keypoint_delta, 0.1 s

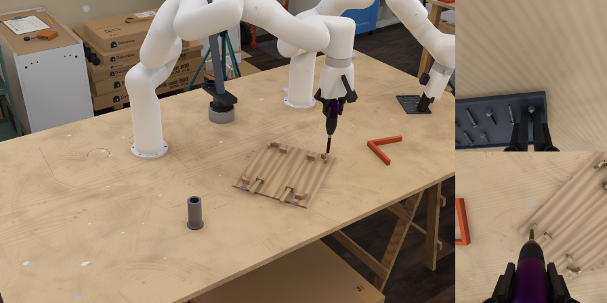R 326 773 1459, 1 100 1, -95 1 -33, 35. L 754 952 1820, -25 97 2, -10 0 -99, 6. Camera 983, 0 54 84, 100 0 0

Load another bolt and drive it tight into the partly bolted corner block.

R500505500468500489533499511 L499501498500500496501500505
